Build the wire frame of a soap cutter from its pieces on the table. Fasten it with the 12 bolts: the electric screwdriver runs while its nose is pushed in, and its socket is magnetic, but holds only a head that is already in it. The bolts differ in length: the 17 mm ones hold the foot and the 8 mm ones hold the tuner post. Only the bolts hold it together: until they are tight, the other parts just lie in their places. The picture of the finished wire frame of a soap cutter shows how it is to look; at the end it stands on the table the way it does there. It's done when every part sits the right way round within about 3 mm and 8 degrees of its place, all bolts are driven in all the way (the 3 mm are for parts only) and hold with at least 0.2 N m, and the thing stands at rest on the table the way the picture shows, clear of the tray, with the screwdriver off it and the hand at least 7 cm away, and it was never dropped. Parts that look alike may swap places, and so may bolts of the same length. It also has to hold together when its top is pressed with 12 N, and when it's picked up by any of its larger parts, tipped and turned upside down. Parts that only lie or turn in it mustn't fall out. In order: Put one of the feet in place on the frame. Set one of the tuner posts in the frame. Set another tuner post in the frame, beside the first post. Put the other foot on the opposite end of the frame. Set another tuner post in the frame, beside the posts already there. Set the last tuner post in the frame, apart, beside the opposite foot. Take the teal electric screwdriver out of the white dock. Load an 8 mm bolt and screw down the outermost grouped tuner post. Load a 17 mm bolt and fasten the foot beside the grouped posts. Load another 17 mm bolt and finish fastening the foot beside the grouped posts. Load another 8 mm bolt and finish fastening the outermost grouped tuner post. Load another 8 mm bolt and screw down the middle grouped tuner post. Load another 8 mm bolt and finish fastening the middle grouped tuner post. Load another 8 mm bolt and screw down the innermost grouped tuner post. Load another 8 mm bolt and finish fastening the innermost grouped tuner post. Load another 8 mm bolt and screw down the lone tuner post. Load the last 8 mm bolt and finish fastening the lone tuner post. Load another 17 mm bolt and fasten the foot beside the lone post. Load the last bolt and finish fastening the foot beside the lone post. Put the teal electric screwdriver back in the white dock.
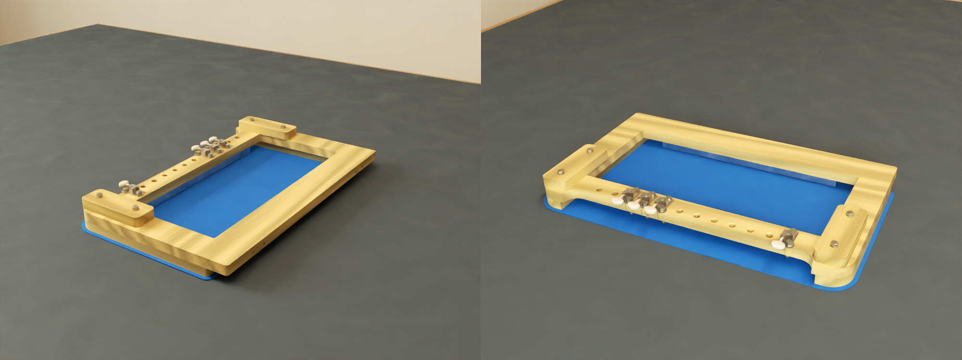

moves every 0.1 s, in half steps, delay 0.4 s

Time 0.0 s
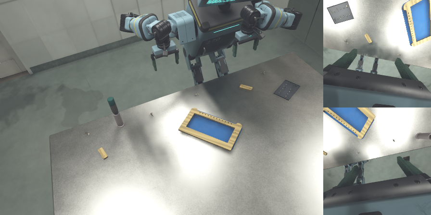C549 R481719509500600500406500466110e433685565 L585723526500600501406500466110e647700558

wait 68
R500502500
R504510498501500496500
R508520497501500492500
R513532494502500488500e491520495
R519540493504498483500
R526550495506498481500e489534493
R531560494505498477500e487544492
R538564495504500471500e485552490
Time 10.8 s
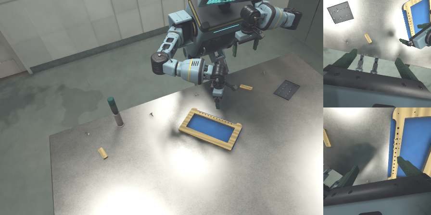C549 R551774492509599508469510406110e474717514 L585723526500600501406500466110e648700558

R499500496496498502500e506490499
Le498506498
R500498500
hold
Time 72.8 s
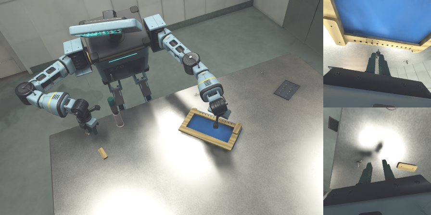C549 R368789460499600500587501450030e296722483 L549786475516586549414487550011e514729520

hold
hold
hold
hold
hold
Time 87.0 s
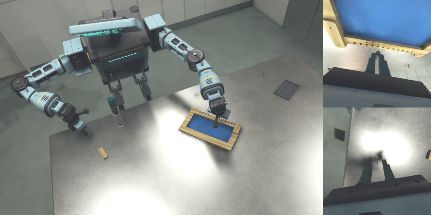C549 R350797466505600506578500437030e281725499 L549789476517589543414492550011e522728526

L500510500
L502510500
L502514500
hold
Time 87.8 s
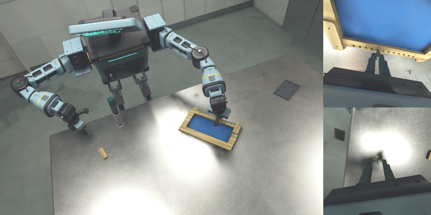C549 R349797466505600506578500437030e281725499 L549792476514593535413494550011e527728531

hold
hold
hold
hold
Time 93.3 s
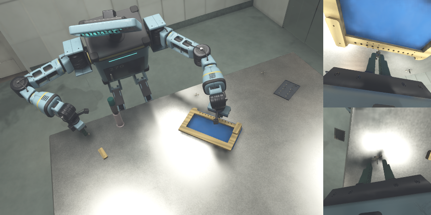C549 R350797466505600506578500437030e281725499 L549790476516594531414498550011e531727535

L500508498
L500512498
L500514498
L500516498
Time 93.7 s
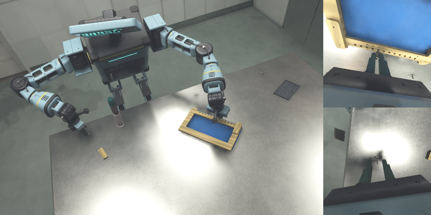C549 R350797466505600506578500437030e281724499 L550792476519595526414503551011e533726537

hold
L500518500
hold
hold
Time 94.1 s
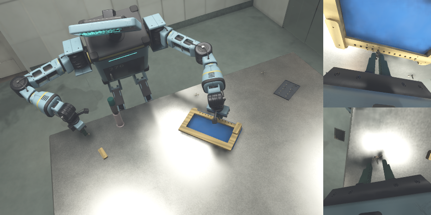C549 R350797466505600506578500437030e281724499 L549792476519595527414503551011e533726537

L500518498500500500500
hold
hold
hold
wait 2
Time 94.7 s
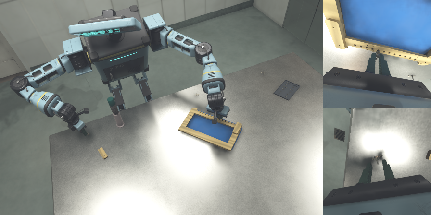C549 R350797466505600506578500437030e281724499 L549792476519594527414503551011e532726537

hold
hold
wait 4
L500496500
L500492500
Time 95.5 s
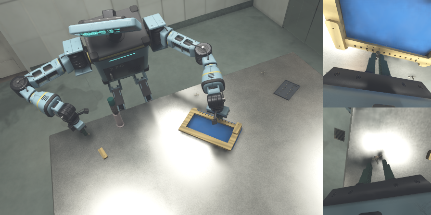C549 R350797466505600506578500437030e281724499 L550794476520594527414504551011e532727536

L500486500
L500484500
L500484500
L500484500
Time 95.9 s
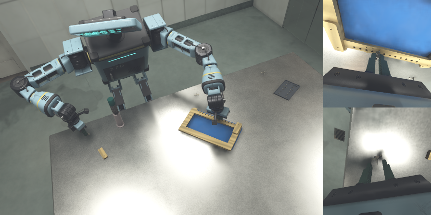C549 R350797466505600506578500437030e281724499 L550794476519595526414503551011e532727537

L502484500
L502486500
L500492500
hold
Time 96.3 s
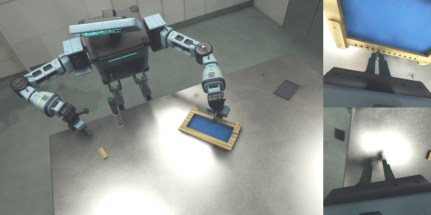C549 R350797466505600506578500437030e281724499 L550791476519595526414503551011e533726537

hold
hold
hold
hold
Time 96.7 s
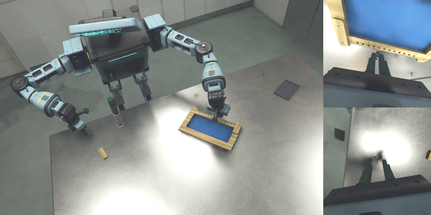C549 R350797466505600506578500437030e281724499 L550789476519595526414503551011e533725537

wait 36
L500502500498500500500
L500506500
L500512500498500500500
L498514500496500501500
L500512500
L500510500
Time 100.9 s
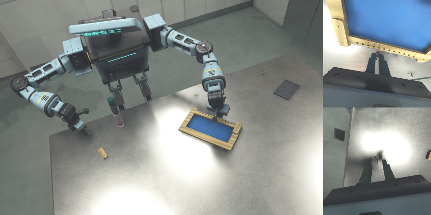C549 R350797466505600506578500437030e281724499 L550789476519595526414503551011e533725537

L500510500
L500510500
L500510500
L500510500
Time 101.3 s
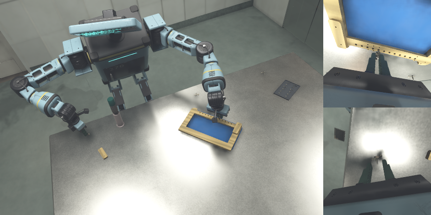C549 R350797466505600506578500437030e281724499 L550792476519595524414504551011e534726538

L500508498
hold
L500502500
hold
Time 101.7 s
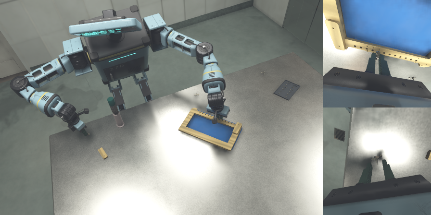C549 R350797466505600506578500437030e281724499 L550794476519595524414504551011e534727538

L498502500
hold
hold
hold
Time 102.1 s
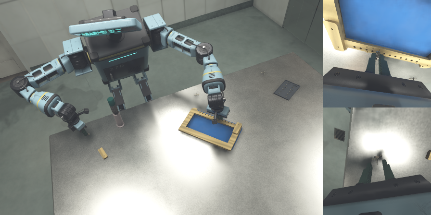C549 R350797466505600506578500437030e281724499 L550795476519595524414504551011e533728538

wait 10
L498504498
L498506498
L498510498
L500512498
L500510498
hold
L500508498
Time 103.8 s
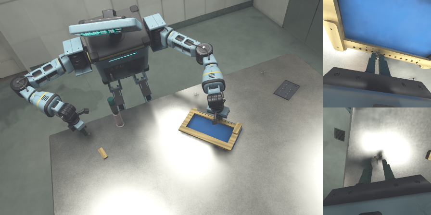C549 R350797466505600506578500437030e281724499 L550795476519595524414504551011e533728538

L498508498498500502500
L498508500
hold
hold
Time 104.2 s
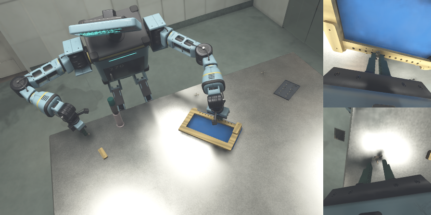C549 R350797466505600506578500437030e281724499 L550796476519595524414504551011e533729538

L498510500
hold
hold
hold
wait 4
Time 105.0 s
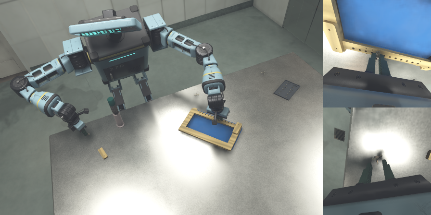C549 R350797466505600506578500437030e281724499 L550796476519595524414504551011e533729538

hold
hold
hold
hold
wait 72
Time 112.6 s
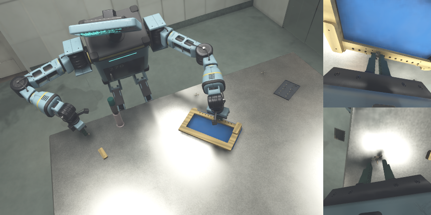C549 R350797466505600506578500437030e281724499 L550797476518595524414504551011e533729538

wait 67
L500506500500500500514
L500506500500500500507
hold
hold
hold
L498504502
L500498502
R498500498 L500486502
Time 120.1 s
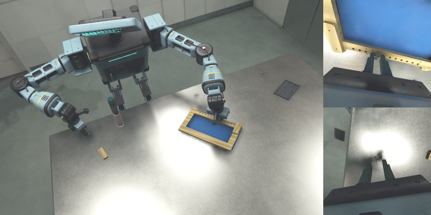C549 R350797466505600506578500437030e281724499 L550797476519595524414504551017e533729538

R498498500 L500466500
L500454500
L502452498e504472501
L502460500
L500466500
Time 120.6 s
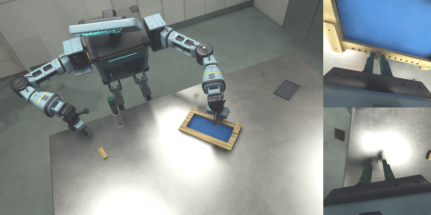C549 R349797466505600506577500437030e281724499 L549795476518595524414504551018e534727539

L498478500
hold
L500500500
hold
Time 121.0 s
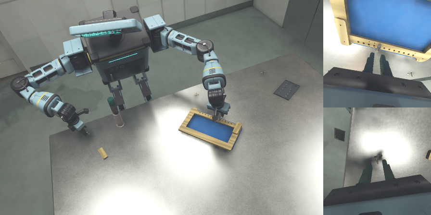C549 R349797466505600506577500437030e281725499 L550786476519595524414504551018e535723539

hold
hold
hold
hold
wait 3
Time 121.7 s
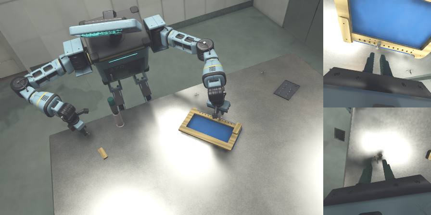C549 R349797466505600506578500437030e281725499 L549783476518595524414504551018e535722539

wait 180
R500504500500502500500
R500508500
R498512500500502500500
R498514500500504500500
R498516500502504500500
R500514500502504500500
R500508500
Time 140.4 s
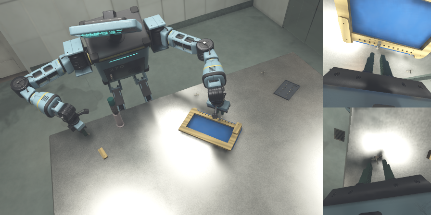C549 R349798466505600506577500436030e281726499 L549783476518595524414504551018e535722539

R500504500
hold
R500502500
hold
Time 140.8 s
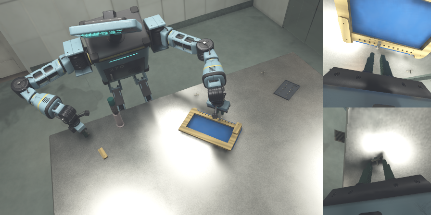C549 R349801466505600507575500434030e281726499 L549783476518595524414504551018e535722539

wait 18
R500500500500500500470
hold
hold
hold
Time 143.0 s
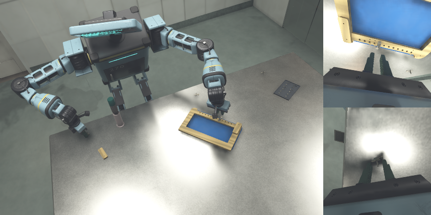C549 R349801466506600507575500434030e281726499 L549783476518595524414504551018e535722539

hold
hold
hold
hold
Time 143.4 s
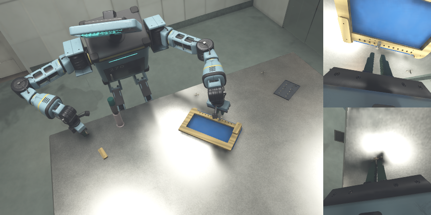C549 R349801466505600507575500434004e281726499 L549783476518595524414504551018e535722539

hold
hold
hold
hold
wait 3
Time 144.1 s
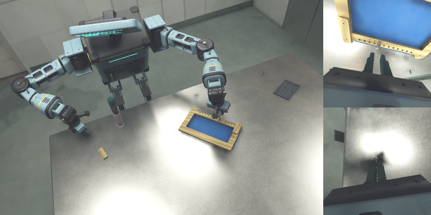C549 R349801466505600507575500434004e281726499 L549783476518595524414504551018e535722539

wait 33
R500498500
R500494500
R500484498
R500470500
R504456498e498484502 L496500501498500502500
R515448490503502496500 L486496502497502504500
R532450480507502491500 L470492502491504511515
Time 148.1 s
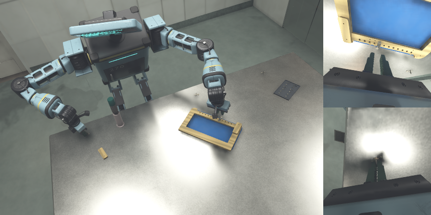C549 R349800466506600507575500434004e281726499 L549783476518595524414504551018e535722539

R547460472513502488500 L444490505484506520500
R564464462514502484500 L424480506477506527500
R580470451518504480500e549494443 L408474510474508532500
R590474446519504475500 L398472509472510536500
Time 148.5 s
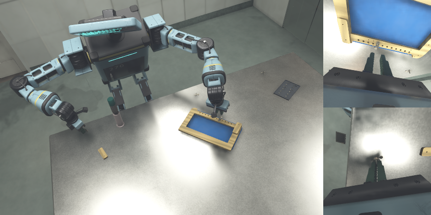C549 R351791465508599508574500433004e281724499 L547783476516596522415503552018e535721540

R593472442519504475500 L392468504468510536500
R594472448519504477500e567502443 L390468504466510537500
R598470459519506477500 L394466508466510537500e521512552
R599468471519506477500 L399466511466510535500
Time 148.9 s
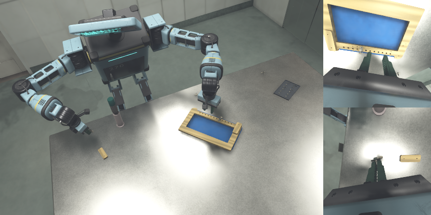C549 R366783456521596520573498432004e289723489 L530778477497600504418495557033e541721550

R607466482519504475500 L398460507464508533500
R608472494521504477500 L394468510466508533500
R611464498521504477500 L392460510464510533500
R607464504521504477500 L393460512462508533500e508514531
